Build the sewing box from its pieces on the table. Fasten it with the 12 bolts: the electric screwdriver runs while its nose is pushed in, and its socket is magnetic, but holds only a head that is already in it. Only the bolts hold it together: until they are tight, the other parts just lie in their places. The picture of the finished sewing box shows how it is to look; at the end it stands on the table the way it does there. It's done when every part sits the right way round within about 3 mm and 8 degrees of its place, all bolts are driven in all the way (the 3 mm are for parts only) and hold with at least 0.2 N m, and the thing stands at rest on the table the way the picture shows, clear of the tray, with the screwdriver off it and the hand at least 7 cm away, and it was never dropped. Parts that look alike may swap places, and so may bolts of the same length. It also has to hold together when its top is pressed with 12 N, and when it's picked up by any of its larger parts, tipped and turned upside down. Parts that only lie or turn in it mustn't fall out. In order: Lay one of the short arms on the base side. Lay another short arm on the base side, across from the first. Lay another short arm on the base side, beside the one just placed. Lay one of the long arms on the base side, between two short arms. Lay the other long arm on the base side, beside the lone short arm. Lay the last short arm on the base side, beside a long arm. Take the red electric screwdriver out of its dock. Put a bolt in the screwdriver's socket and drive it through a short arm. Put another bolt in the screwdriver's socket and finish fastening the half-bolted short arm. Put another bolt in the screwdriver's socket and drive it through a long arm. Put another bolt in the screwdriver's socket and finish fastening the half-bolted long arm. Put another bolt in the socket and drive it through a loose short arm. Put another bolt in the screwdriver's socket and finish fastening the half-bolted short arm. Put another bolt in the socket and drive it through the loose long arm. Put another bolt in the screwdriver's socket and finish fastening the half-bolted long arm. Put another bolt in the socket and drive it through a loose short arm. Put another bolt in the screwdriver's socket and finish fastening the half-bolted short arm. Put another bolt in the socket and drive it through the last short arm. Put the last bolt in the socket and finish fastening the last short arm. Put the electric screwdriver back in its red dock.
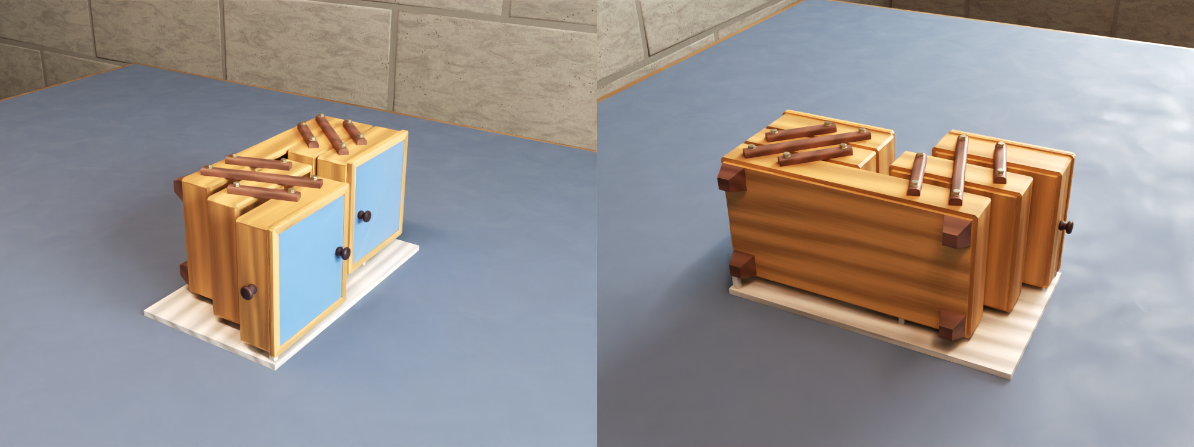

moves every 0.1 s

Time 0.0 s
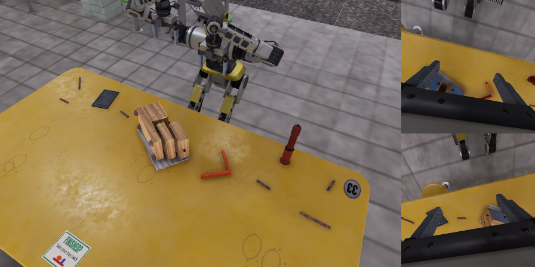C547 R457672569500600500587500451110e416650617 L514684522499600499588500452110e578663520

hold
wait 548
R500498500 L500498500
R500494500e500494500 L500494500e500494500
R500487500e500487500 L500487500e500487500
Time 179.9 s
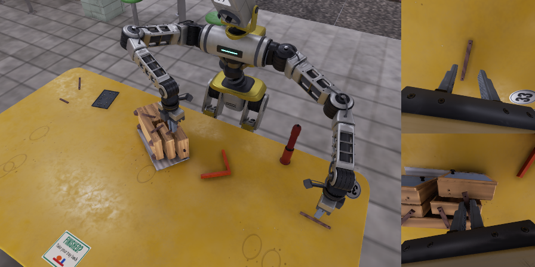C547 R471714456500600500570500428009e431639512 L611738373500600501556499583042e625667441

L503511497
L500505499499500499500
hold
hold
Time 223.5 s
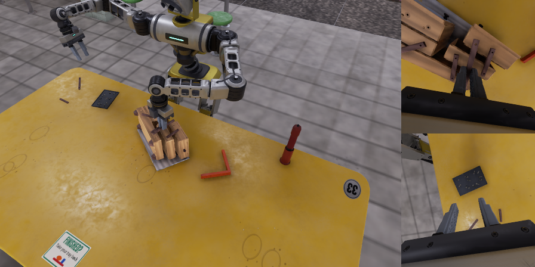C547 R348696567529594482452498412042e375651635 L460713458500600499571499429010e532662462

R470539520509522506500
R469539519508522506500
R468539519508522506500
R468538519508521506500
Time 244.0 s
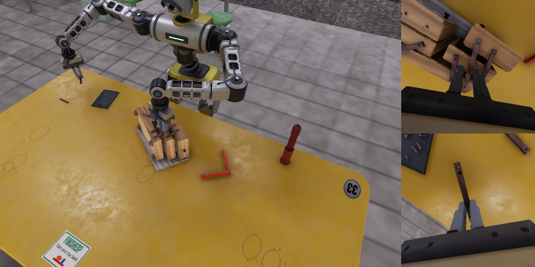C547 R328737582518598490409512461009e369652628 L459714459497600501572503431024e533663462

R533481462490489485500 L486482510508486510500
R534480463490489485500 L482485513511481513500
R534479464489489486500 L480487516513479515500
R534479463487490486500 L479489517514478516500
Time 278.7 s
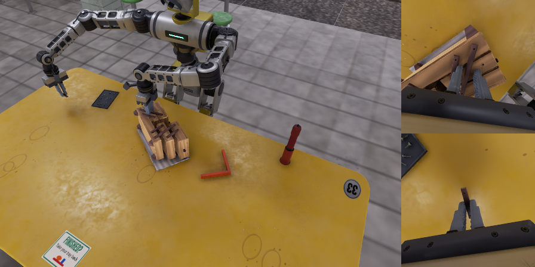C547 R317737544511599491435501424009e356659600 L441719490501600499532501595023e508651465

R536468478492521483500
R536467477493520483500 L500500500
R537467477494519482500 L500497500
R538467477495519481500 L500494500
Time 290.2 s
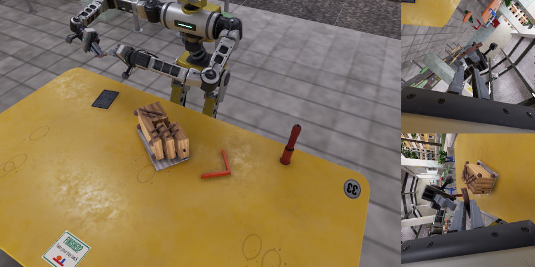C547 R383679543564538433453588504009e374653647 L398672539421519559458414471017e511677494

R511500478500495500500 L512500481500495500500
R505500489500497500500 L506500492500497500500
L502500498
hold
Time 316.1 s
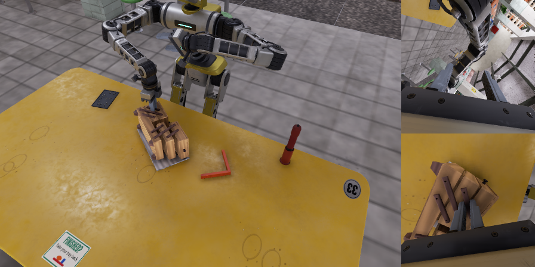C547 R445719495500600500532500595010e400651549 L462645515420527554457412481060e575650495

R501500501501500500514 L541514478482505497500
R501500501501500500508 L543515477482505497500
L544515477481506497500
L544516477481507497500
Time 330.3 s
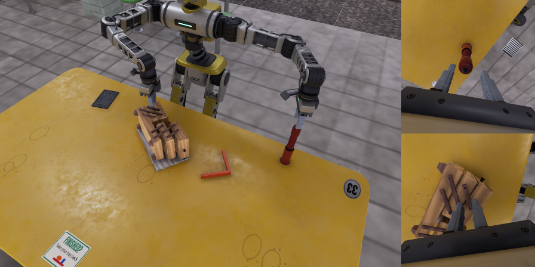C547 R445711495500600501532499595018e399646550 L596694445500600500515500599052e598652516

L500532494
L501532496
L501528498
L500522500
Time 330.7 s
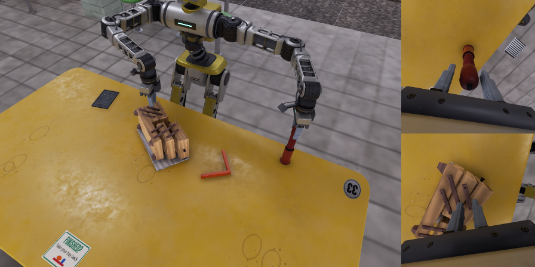C547 R445711495500600501532499595018e399646550 L596707444500600500515500599052e598653515

L500515501
L501508501
hold
hold
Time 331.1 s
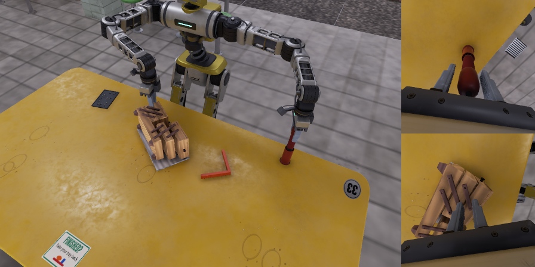C547 R445711495500600501532499595018e399646550 L596710444500600500515500599052e598654516

L500500500500500500460
L500500500500500500460
L500501500500500500463
hold
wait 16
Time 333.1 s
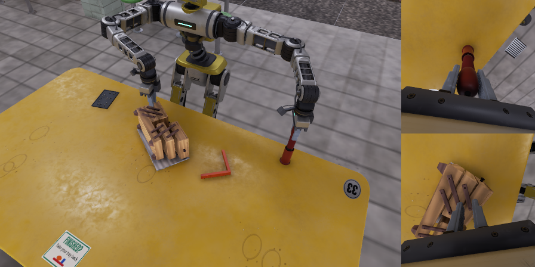C547 R445711495500600501532499595018e399646550 L596710444501600500515500599035e598654516

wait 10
R501498500 L500499500
R501494502 L500494500
R502490504 L500486500
R502486506 L500475501
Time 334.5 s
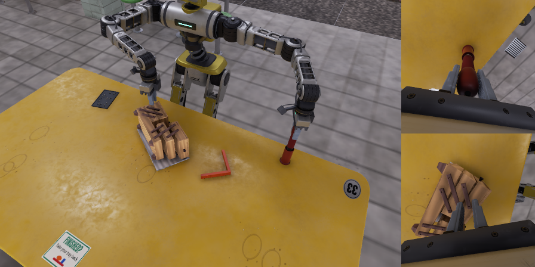C547 R445709496500600501531499595018e399645550 L596708444500600500515500599035e598653516

R502486506 L500466501
R503488505 L500461500
R502492504 L499459501
L499460502
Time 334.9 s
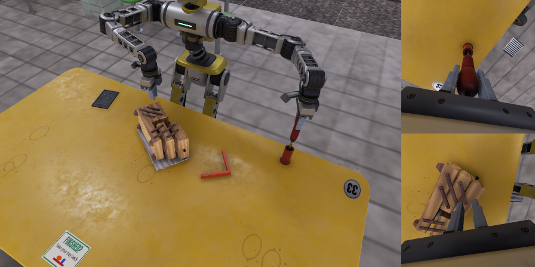C547 R446704498500600501532499595018e398642551 L596692445500600500515500599035e597652515

L497461505
L495464509
L494470510
L494479509
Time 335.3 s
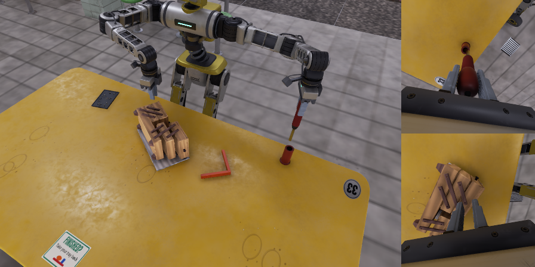C547 R446703498500600501532499595018e398642551 L595677448500600500514500599035e597650514

L495488506
L498495503
hold
hold
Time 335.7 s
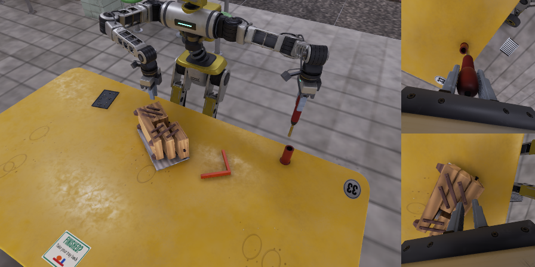C547 R446704498500600501532499595018e398642551 L593674449500600500514500599035e597650514

hold
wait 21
B503500500
B514500500
B528500500
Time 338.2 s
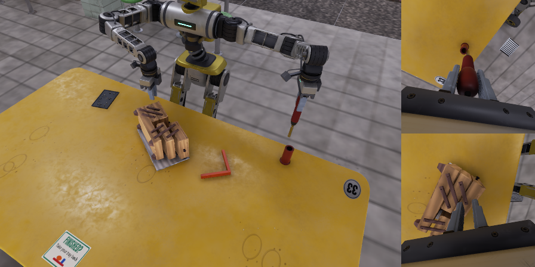C547 R446703497500600501532499595018e397642549 L593674448500600500514500599035e596650512

B537500500
B534500500
B521500501
hold
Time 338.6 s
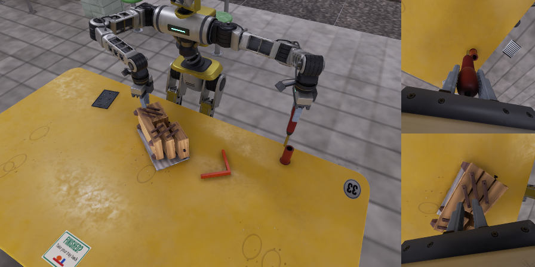C547 R439704484500600501532499595018e391642537 L586675435501600501514499599035e590650501

hold
hold
hold
hold
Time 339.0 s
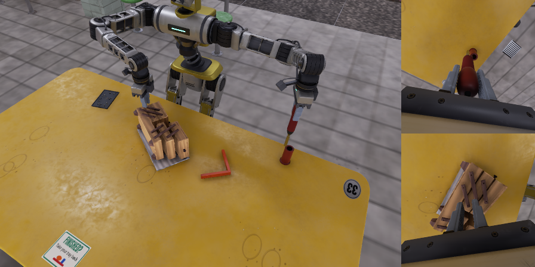C547 R439704485500600501531499595018e391642538 L587674436500600500514500599035e590650501

hold
hold
hold
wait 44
R496502504500498500500 L495500503
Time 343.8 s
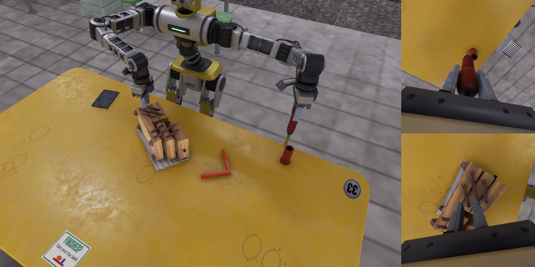C547 R439704485500600501531499595018e391642538 L586674436500600500514500599035e590650501

R492504508500496500500 L489501506
R484508516500493500500 L478504512
R477511524500489500500 L468506517
R470513529500486500500 L462507521
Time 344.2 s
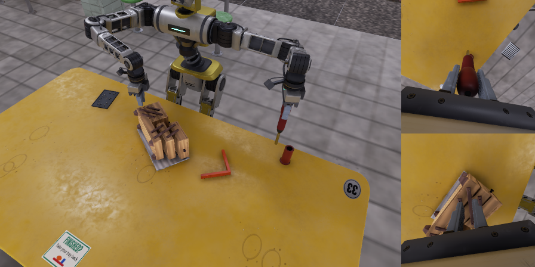C547 R432707493499600501519499598018e384643543 L576677442501600500514500599035e593650505

R467515531500485500500 L460508524
R467516532500485500500 L458509525
R468515533500485499500 L457509525
R468516534500485500500 L457509525
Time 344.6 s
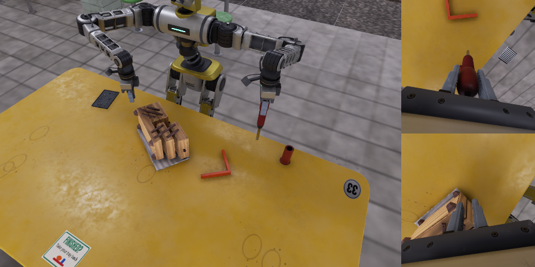C547 R417714507500600500496500600018e371646557 L558681452501600500514500599035e595651509

R467517535500485500500 L457508525
R467516535501484500500 L456506525
R467515535501484500500 L455504525
R466515534500484500500e485503545 L455499525
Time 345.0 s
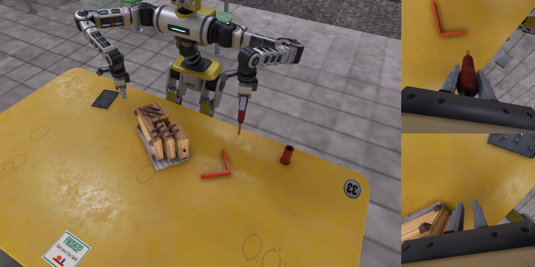C547 R403721521500600501473499596018e362650575 L540684463501600499514501599035e594651506

R465516534500485500500 L456494526
R466516534500485500500 L456488525
R467516534500485500490 L457484524
R467515533500484501500 L457482523
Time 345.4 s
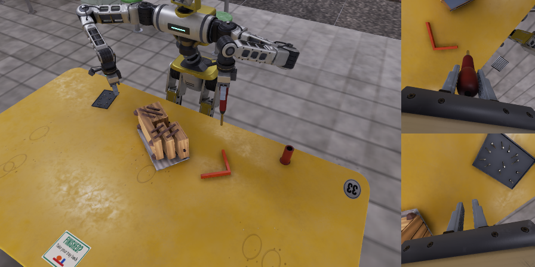C547 R389728536500600500452500588006e358652596 L521679473500600499514501599035e586650496

R467515532500484501500 L458482523e469493471
R468516532500485500500 L458483523
R468517531500486500500 L458483524e465482476
R472518526500488500500e505502528 L458484524e465472481
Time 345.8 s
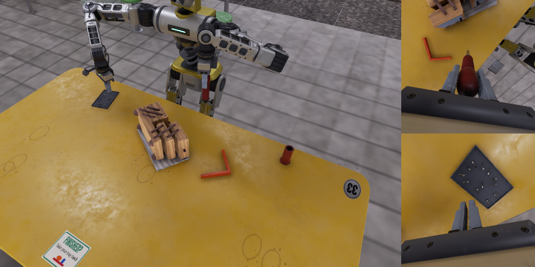C547 R375735550500600500434500575005e360655614 L503673483501600499514501599035e571646484

R479517519500491500500 L459483524e466466486
R488512510500494501500 L458483523
R496510506 L457484521e456475487
R498505501 L456483522
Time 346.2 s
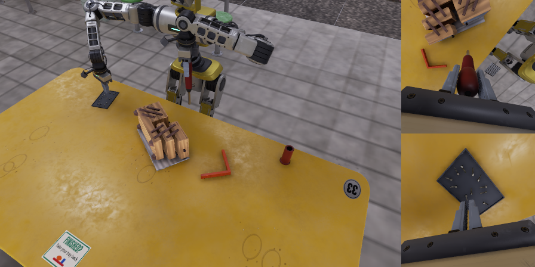C547 R371740554499600500429499570005e361654618 L484665493500600499514501599035e554633478

L457484524e456470498
L459486525e458470503
L460487525
L458490524
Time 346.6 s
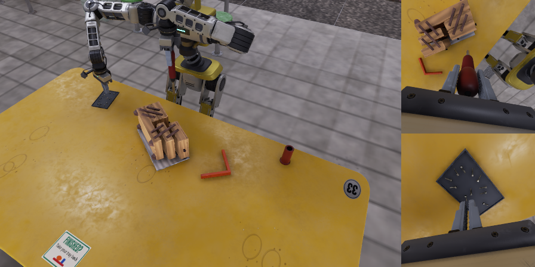C547 R371740554499600500429499570005e361654618 L467660504500600499514501599035e535622478

L456493523
L456494524
L457494525e455488515
L456494525
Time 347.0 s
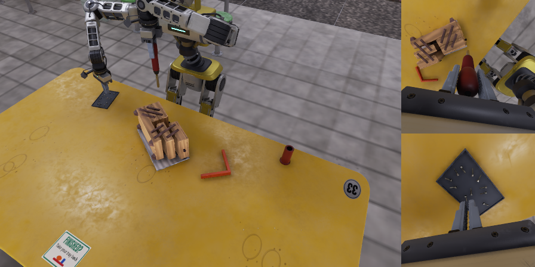C547 R371740553499600500429499570005e361654618 L448658514500600499514501599035e514617483

L456494525
L456494525
L458495524
L463497521
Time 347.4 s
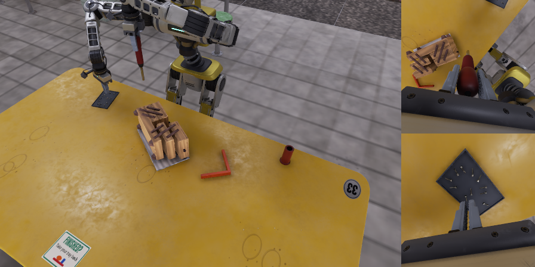C547 R371740553499600500429499570005e361654618 L429656525500600499514501599035e495614493

L470498516
L482500509
L492502504
L498502501
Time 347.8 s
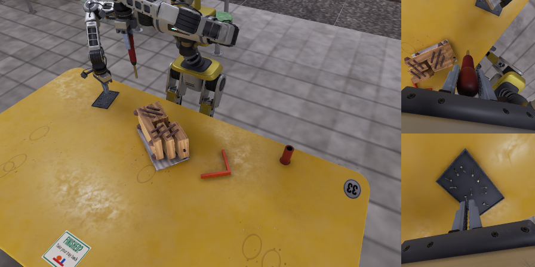C547 R371740553499600500429499570005e361654618 L423657529500600499514501599035e487614499

hold
L500499500
hold
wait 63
R500500500500497500500
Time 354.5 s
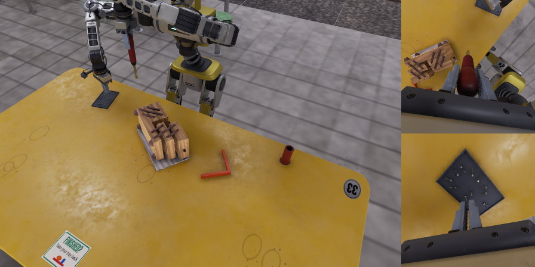C547 R371740553499600500429499570005e361654618 L423657529500600499514501599035e487615499

R500499501500492500500
R500499501500485500500
R499498500500479500500
R499498500500474500500
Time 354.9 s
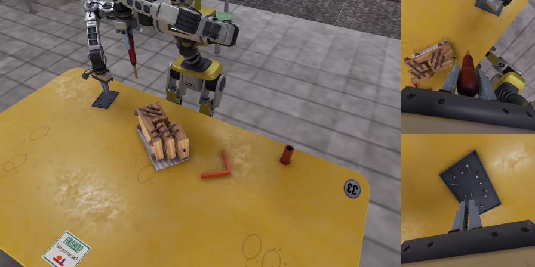C547 R370740554499600500414499550005e361654618 L423657529500600499514501599035e487615499

R498499500500471499500
R499499500500470499500
R499498500500470500500
R499498500500471500500
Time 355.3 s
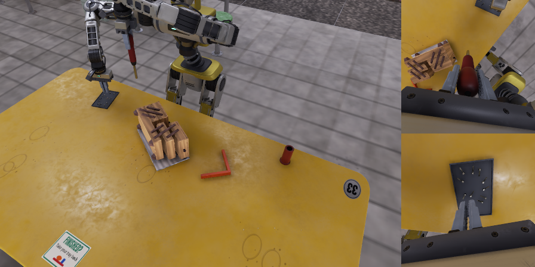C547 R370739554500600500400500508005e361654619 L423657529500600499514501599035e487615499

R499499500500471500500
R498499500500471500500
R498499499500471500500
R498499500500471500500
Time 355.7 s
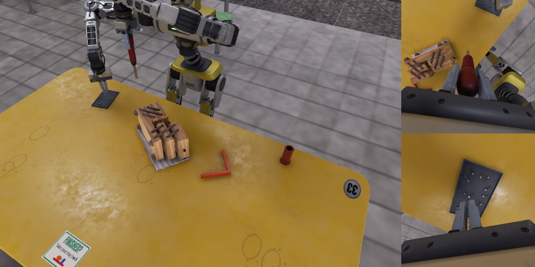C547 R369738553500600500406500466005e361654619 L423657529500600499514501599035e487615499

R499499500500470500500
R499499500500470500500
R499498500500471500500
R498498500500471500500
